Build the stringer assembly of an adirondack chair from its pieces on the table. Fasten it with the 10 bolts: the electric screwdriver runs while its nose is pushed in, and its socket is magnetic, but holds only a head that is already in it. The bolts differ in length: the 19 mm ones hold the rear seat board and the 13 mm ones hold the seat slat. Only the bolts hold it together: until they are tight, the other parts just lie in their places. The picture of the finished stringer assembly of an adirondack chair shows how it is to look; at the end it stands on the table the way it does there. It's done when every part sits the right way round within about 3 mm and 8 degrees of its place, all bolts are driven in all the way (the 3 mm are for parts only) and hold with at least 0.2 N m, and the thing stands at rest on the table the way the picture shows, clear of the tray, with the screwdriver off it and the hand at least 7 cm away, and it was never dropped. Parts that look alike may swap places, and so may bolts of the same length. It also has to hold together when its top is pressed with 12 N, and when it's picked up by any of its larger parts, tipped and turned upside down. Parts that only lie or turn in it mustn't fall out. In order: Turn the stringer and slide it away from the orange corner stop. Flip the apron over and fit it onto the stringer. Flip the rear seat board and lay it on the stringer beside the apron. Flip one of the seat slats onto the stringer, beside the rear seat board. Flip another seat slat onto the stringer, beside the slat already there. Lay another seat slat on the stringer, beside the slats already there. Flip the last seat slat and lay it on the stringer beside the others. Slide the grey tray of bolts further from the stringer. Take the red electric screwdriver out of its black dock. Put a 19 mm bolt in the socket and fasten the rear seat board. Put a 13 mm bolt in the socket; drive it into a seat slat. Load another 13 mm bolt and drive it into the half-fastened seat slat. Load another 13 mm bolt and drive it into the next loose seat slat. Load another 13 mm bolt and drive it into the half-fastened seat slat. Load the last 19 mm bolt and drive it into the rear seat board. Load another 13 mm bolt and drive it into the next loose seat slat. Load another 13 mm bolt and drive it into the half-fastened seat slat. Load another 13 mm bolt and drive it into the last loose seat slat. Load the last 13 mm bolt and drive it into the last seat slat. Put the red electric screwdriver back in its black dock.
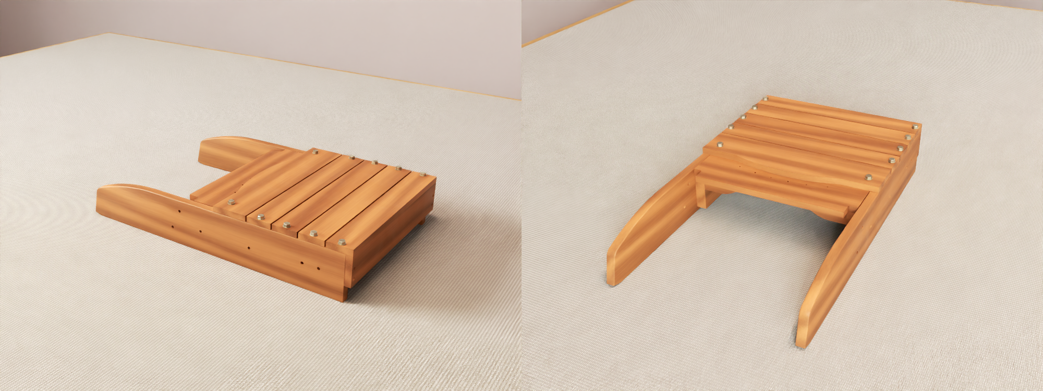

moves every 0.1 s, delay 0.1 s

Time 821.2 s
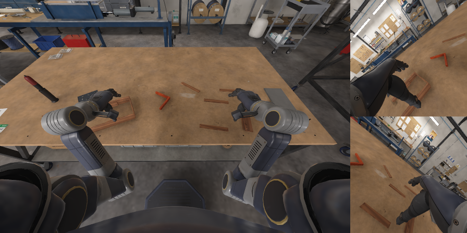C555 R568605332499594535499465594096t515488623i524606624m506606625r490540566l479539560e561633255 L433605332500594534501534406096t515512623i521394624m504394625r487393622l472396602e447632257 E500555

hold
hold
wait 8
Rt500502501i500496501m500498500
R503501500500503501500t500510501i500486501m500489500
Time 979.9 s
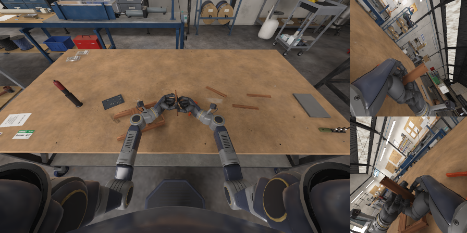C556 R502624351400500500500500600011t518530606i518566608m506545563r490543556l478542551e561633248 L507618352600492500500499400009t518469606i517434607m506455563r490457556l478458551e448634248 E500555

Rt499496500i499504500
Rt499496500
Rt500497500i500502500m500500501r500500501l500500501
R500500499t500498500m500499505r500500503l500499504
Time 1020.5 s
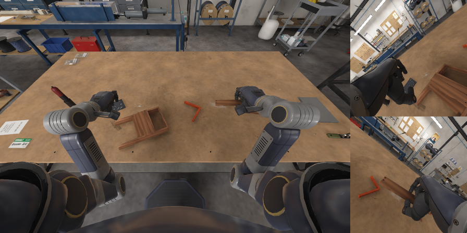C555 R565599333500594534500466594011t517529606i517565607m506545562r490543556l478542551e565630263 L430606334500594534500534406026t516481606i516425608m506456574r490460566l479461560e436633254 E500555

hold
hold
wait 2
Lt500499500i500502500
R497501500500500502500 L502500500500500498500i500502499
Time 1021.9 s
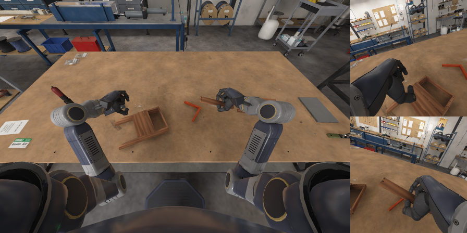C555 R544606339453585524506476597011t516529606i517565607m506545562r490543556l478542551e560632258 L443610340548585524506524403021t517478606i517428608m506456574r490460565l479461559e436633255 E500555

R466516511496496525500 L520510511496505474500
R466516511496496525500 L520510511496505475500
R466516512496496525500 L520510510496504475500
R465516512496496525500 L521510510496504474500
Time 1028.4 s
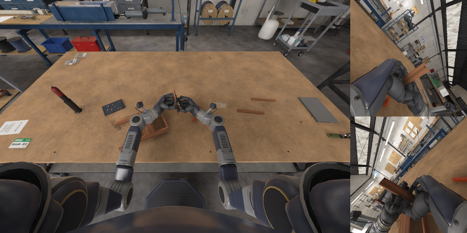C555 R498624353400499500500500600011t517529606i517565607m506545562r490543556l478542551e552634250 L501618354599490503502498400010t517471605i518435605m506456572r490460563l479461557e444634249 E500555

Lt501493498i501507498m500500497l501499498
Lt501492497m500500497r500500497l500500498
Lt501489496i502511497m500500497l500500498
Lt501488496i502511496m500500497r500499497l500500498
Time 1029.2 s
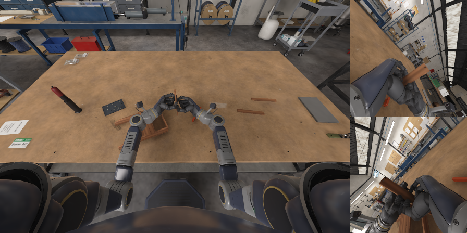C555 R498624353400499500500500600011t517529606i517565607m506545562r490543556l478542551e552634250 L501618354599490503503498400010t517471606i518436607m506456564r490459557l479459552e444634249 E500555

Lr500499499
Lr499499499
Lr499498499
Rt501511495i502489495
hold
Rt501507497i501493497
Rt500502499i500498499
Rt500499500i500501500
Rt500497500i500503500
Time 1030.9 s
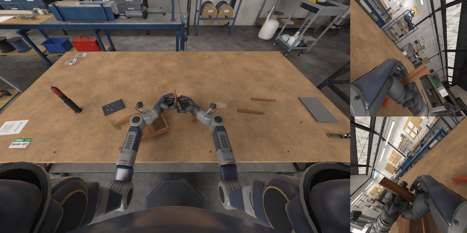C555 R498624353400499500500500600021t517522606i517572607m506543569r490541561l478540554e552634250 L501618354599489503503498400010t517470606i518436607m506455563r490457556l478458551e444634249 E500555

R502500499m500500502r500498504l501500504
R507500499m500500502r500499503l500500502
R513499499r500500502
R520499499r500501501l500500501
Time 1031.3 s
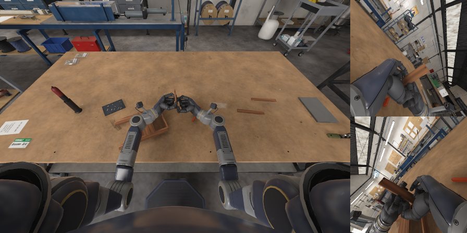C555 R499624353400499500500500600021t517522606i517573608m506543573r490539564l479539559e552634250 L501618354599489503503498400010t517470606i518436607m506455563r490457556l478458551e444634249 E500555

R523499499r500501501
R519499499
R512499499
R506500499
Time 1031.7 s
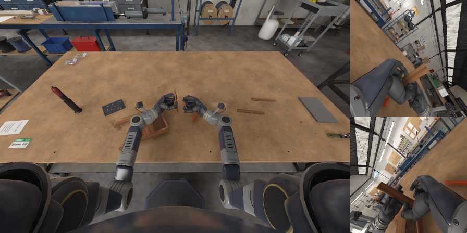C555 R507624353400499500500500600021t517522606i517573608m506543574r490540566l479539560e553634250 L501618354599489503503498400010t517470606i518436607m506455563r490457556l478458551e444634249 E500555

hold
hold
hold
Re496500501
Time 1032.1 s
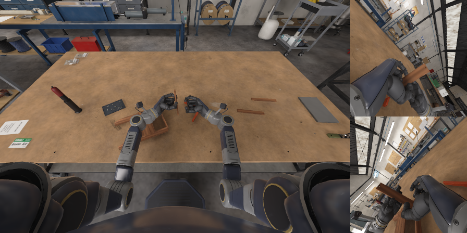C555 R509624353400499500500500600021t517522606i517573608m506543574r490540566l479539560e553634250 L501618354599489503503498400010t517470606i518436607m506455563r490457556l478458551e444634249 E500555

hold
R499499499
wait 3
Lt502488495
hold
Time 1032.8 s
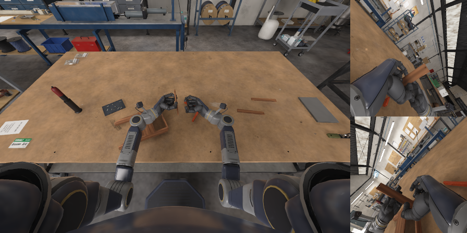C555 R509624353400499500500500600021t517522606i517573608m506543574r490540566l479539560e552634250 L501618354599489503503498400010t517470606i518436607m506455563r490457556l478458551e444634249 E500555

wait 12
Lt501488495
hold
hold
hold
hold
hold
hold
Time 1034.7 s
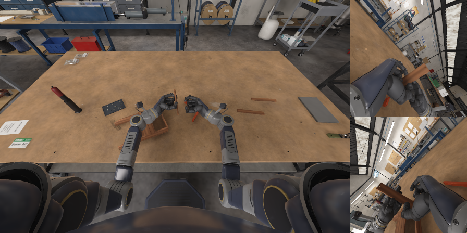C555 R509624353400499500500500600021t517522606i517573608m506543574r490540566l479539560e552634250 L501618354599489503503498400010t517470606i518436607m506455563r490457556l478458551e444634249 E500555

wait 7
R501499499501500499500
R505497497501501495500
R512494495502502491500
R520490491503503485500
R526487489504504479500
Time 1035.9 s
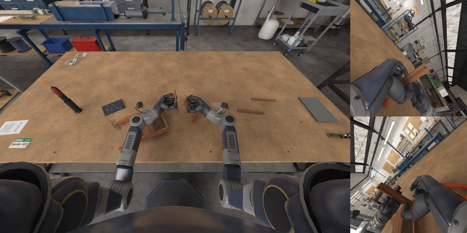C555 R512623352400506501501498600021t517522606i517573608m506543574r490540566l479539560e552634250 L501618354599489503503498400010t517470606i518436607m506455563r490457556l478458551e444634249 E500555

R531485487504504474500 L499500499500500501500
R533484486504504472500 L498500499501501502500
R533484486505505472500 L496501499503503505500
R532484485505505472500 L493503499504506509500
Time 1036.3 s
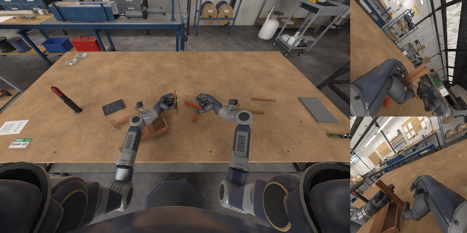C555 R525618348409541509506491599021t517522606i517573608m506543574r490540566l479539560e552634249 L501618354600490502502499400010t517470606i518436607m506455563r490457556l478458551e444634250 E500555

R532485485505504471500 L489504498506508513500e501498515
R532485485505504471500 L487505497508510515500
R532485486505504471500 L488506497509511516500
R531486486505504472500 L487506497509512517500
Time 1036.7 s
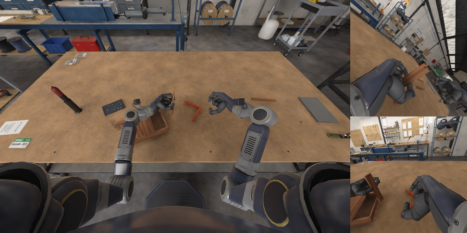C555 R540613342436574520508480598021t517522606i517573608m506543574r490540566l479539560e554634252 L497621353599508491490507401010t517470606i518436607m506455563r490457556l478458551e443633255 E500555

R530487486505504472500 L487506497509512517500
R529488486505504472500 L486506497509511517500
R528488487504504474500 L487505496509511517500
R523490489503503478500 L488505496509512517500
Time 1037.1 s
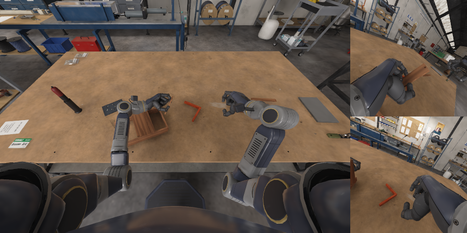C555 R555609336474592530504470595021t517522606i517573608m506543574r490540566l479539560e557633255 L491625352591535477470515406010t517470606i518436607m506455563r490457556l478458551e440631264 E500555

R516493492503502484500 L489506497509512517500
R510496494502502490500 L489507497509511517500
R505498497 L488506496509511517500
L488506496509511517500
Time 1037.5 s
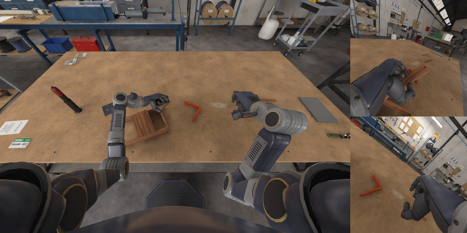C555 R564606333499594535500465594021t517522606i517573608m506543574r490540566l479539560e557633255 L485629350574560469450517415010t517470606i518436607m506455563r490457556l478458551e437628271 E500555

L489506496509512517500
L489506495509512517500
L489507495509511517500
L490507495509511517500
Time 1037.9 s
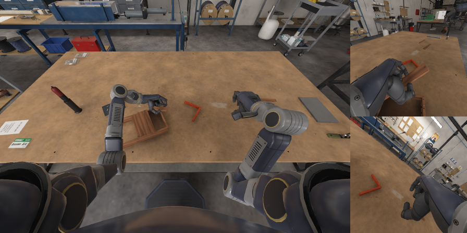C555 R565605333499594535500465594021t517522606i517573608m506543574r490540566l479539560e557633255 L479632349550581468433512427010t517470606i518436607m506455563r490457556l478458551e434625276 E500555

L490507495509511517500
L489508495509511517500
L489508495509512517500
L489508495509512517500
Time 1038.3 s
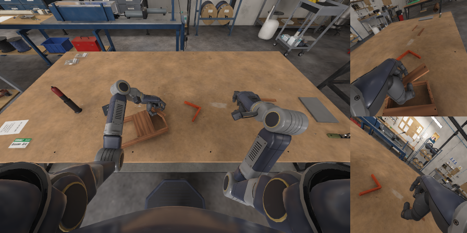C555 R565605333499594535500465594021t517522606i517573608m506543574r490540566l479539560e557633255 L474637347522594474419502441010t517470606i518436607m506455563r490457556l478458551e432623278 E500555

L489508494509511517500
L490510494509510515500
L492514495508509512500
L493518496506508508500
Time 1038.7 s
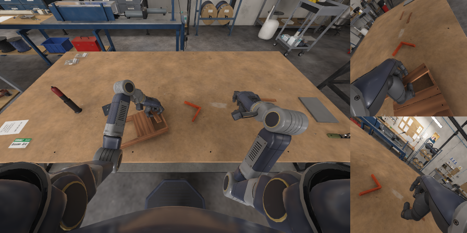C555 R565605333499594535500465594021t517522606i517573608m506543574r490540566l479539560e557633255 L468641346494599486412488455010t517470606i518436607m506455563r490457556l478458551e430623278 E500555

L496521497505505503500
L498520498503503500500
L499515499502502499500
L499510500
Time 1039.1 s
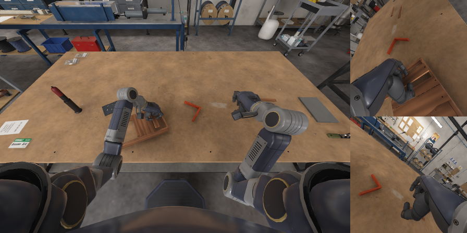C555 R565605333499594535500465594021t517522606i517573608m506543574r490540566l479539560e557633255 L466650345486599494409485461010t517470606i518436607m506455563r490457556l478458551e430626273 E500555

L500505499500500499500
hold
hold
hold
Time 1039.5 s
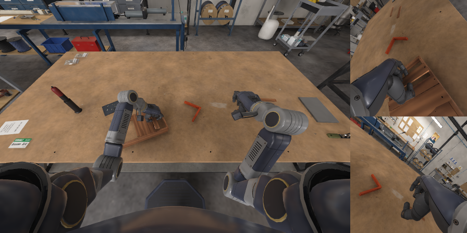C555 R565605333499594535500465594021t517522606i517573608m506543574r490540566l479539560e557633255 L466652345488599494409486462010t517470606i518436607m506455563r490457556l478458551e431627272 E500555

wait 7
L499500499
L499502499501500500500
L500504499
L500505499501501501500
L499506499502501501500
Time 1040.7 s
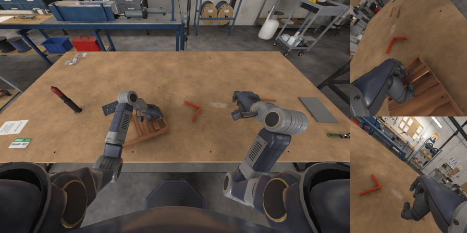C555 R565605333499594535500465594021t517522606i517573608m506543574r490540566l479539560e557633255 L465653345488599495409487462010t517470606i518436607m506455563r490457556l478458551e431627271 E500555

L499506499
L500505499
L500503499
L500502499
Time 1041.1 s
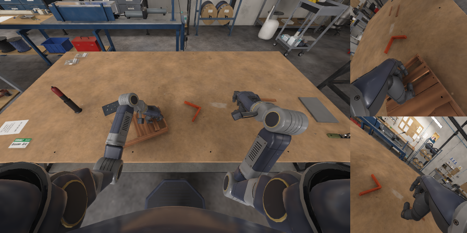C555 R565605333499594535500465594021t517522606i517573608m506543574r490540566l479539560e557633255 L465656345487599497408487462010t517470606i518436607m506455563r490457556l478458551e431628269 E500555

hold
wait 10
Lt501489495
Lt501495498i501505498
Lt500501500i500501500
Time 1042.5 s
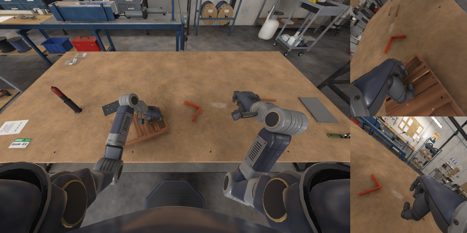C555 R565605333499594535500465594021t517522606i517573608m506543574r490540566l479539560e557633255 L465657345487599497408487462010t517470606i518436607m506455563r490457556l478458551e431628269 E500555

Lt500502500i500499500
Lt499503501i499498500
Lt499504501i499496500
Lt499509501i499491500m500501503r500502502l500501502
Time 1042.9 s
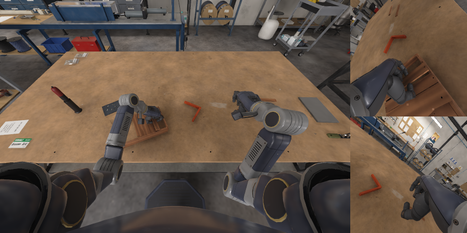C555 R565605333499594535500465594021t517522606i517573608m506543574r490540566l479539560e557633255 L465657345487599497408487462013t517473606i518434607m506455563r490457556l478458551e431628269 E500555

Lt499508499i499492500m500501506r500501504l501502503
Lt499506499m500500507r500502507l501502506
Lt500502499m500500506l500500504
Lm500500506r500500504l500500503
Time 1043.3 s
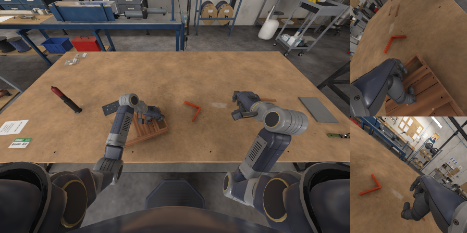C555 R565605333499594535500465594021t517522606i517573608m506543574r490540566l479539560e557633255 L465657345487599497408487462026t516481606i517425607m506456568r490458560l479460554e431628269 E500555

Lr500500502l500500502
Lr500500502
L500499499
L500497499r500500502l500500501
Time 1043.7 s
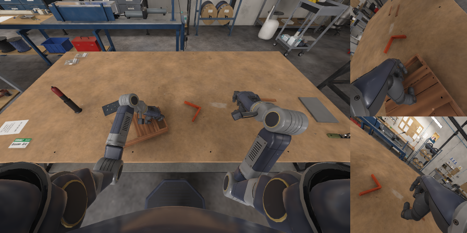C555 R565605333499594535500465594021t517522606i517573608m506543574r490540566l479539560e557633255 L465657345487599497408487462026t516482606i517425607m506456574r490459564l478460558e431628269 E500555

Lr500501501
L499498499
Ll501501501
hold
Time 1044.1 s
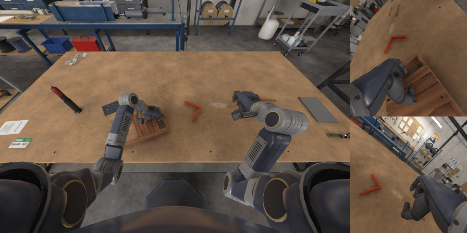C555 R565605333499594535500465594021t517522606i517573608m506543574r490540566l479539560e557633255 L465656345487599497408487462026t516482606i517425607m506456574r490460566l478460559e431628269 E500555

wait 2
L499500498
L497500498
L496499497
L496499497
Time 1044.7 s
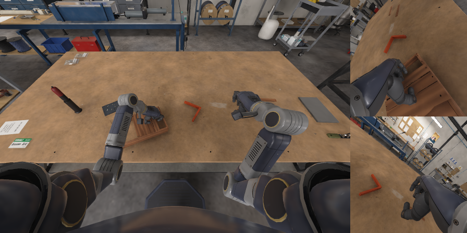C555 R565605333499594535500465594021t517522606i517573608m506543574r490540566l479539560e557633255 L464656345487599497408487462026t516482606i517425607m506456574r490460566l479461560e431628269 E500555

L497499498
L497500498
hold
L498500498
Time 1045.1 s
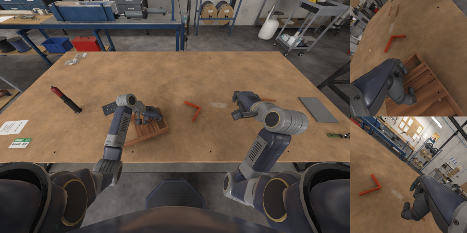C555 R565605333499594535500465594021t517522606i517573608m506543574r490540566l479539560e557633255 L463656344487599497408487462026t516482606i517425607m506456574r490460566l479461560e431628268 E500555

L498499498
hold
L499500499
L499500499
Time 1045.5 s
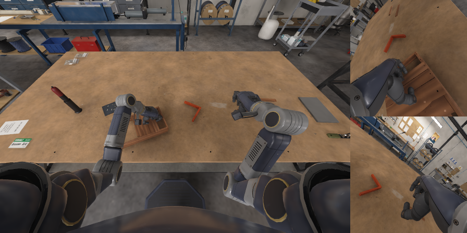C555 R565605333499594535500465594021t517522606i517573608m506543574r490540566l479539560e557633255 L462656344487599497408487462026t516482606i517425607m506456574r490460566l479461560e431628268 E500555

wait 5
Li499500500
hold
L501499499
L502497500
L505495502
L509493503
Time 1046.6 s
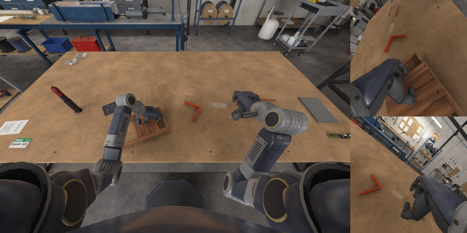C555 R565605333499594535500465594021t517522606i517573608m506543574r490540566l479539560e557633255 L463655344487599497408487462027t516482606i516424607m506456574r490460566l479461560e431628268 E500555

L512492504
L515491506
L519492508
L523493511
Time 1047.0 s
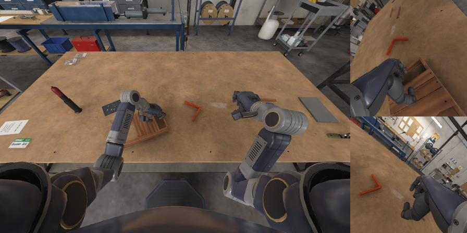C555 R565605333499594535500465594021t517522606i517573608m506543574r490540566l479539560e557633255 L469652347487599497408486462027t516482606i516424607m506456574r490460566l479461560e431627272 E500555

L525494512
L525494511
L520495509
L514496506
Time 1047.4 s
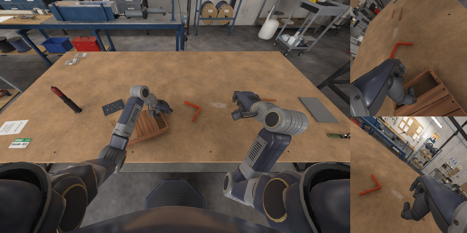C555 R565606333499594535500465594021t517522606i517573608m506543574r490540566l479539560e557633255 L479650352487599497408486462027t516482606i516424607m506456574r490460566l479461560e434623279 E500555

L507498502
hold
hold
hold
Le506501499
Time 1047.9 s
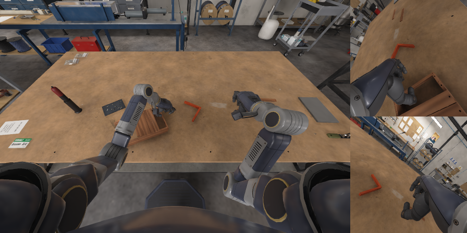C555 R565605333499594535500465594021t517522606i517573608m506543574r490540566l479539560e557633255 L482649353487599497408486462027t516482606i516424607m506456574r490460566l479461560e435622282 E500555

hold
hold
hold
hold
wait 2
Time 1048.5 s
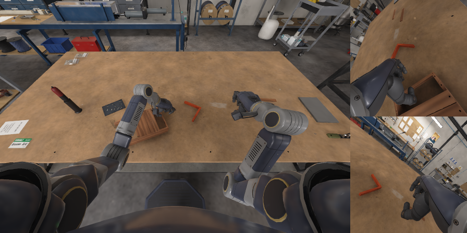C555 R565606333499594535500465594021t517522606i517573608m506543574r490540566l479539560e557633255 L482649353487599497408487462027t516482606i516424607m506456574r490460566l479461560e436622281 E500555

L499499499
L495496498501498499500
L490492495502494498500
L483485492504489497500
L477479490505486497500
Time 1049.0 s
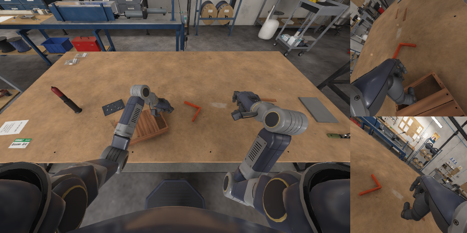C555 R565606333499594535500465594021t517522606i517573608m506543574r490540566l479539560e557633255 L479647352489599498411489456027t516482606i516424607m506456574r490460566l479461560e436623279 E500555

L472476488506482496500
L469474486507480495500
L467473485507479494500
L466472486507479494500
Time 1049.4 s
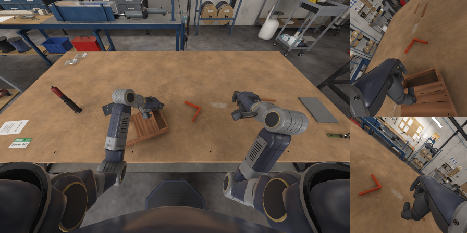C555 R565606333499594535500465594021t517522606i517573608m506543574r490540566l479539560e557633255 L467636347496600507426501433027t516482606i516424607m506456574r490460566l479461560e435629268 E500555

L466472486507479495500
L467473486507479495500
L467473486507479495500
L467472486507480495500
